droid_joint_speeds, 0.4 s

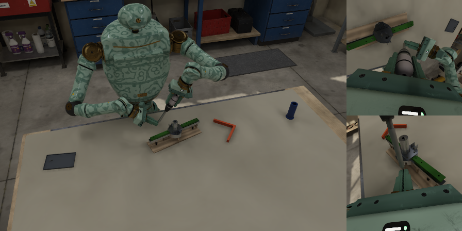R joints 44 33 -54 120 -140 63 -28, 438 20 96, 22 79 -57, 96 -27 0, 1. L joints 81 37 -52 108 139 -119 -84, 462 102 237, -12 -45 -89, -19 -87 46, 36. Torso joints 251. Base. Camera 1556 -194 1159, -72 20 -66, 27 96 0

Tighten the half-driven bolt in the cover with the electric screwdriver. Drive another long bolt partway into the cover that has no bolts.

[0.00, 0.00, 0.00, 0.00, 0.00, 0.00, 0.00, 1.00, 0.03, 0.06, -0.06, 0.02, -0.03, 0.10, 0.28, 0.76, 0.000, 0.000, 0.000, 0.000]
